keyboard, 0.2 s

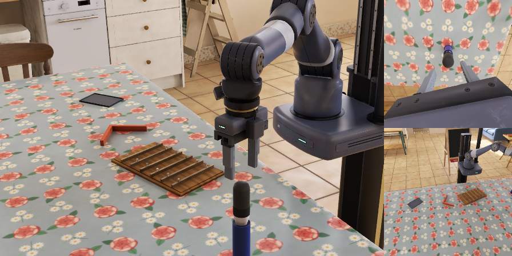R 83 532 1025, 0 100 0, 71 0 70, 61. Base. Camera 773, -1 40 92, 100 3 0

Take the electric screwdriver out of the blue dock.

> w1 x3
